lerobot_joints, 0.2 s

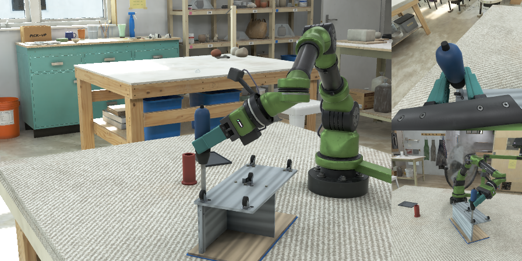R joints -30 39 11 71 -95 95 -103, 537 171 248, 56 -63 -54, -74 -67 0, 32. Camera 1087 1149 540, -46 -85 -23, -88 48 -2
{"j1.pos": -29.9, "j2.pos": 39.0, "j3.pos": 11.2, "j4.pos": 70.8, "j5.pos": -95.4, "j6.pos": 94.9, "j7.pos": -103.0, "grip.pos": 34}

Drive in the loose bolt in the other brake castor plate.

{"j1.pos": -30.0, "j2.pos": 38.9, "j3.pos": 11.1, "j4.pos": 71.0, "j5.pos": -95.7, "j6.pos": 94.8, "j7.pos": -102.6, "grip.pos": 0}
